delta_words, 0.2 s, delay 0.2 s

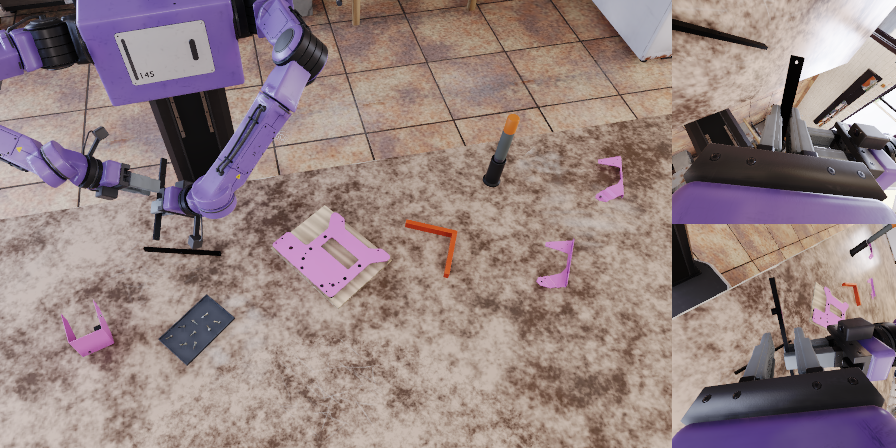R -424 974 783, 67 69 27, 74 -61 -28, 30. L -402 1007 748, -74 60 30, -67 -69 -27, 13. Base. Camera 1932, 0 82 57, 100 0 0

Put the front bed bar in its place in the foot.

R left 15 up 17 near 8 tipaway 0 L right 0 tipaway 0 close 13
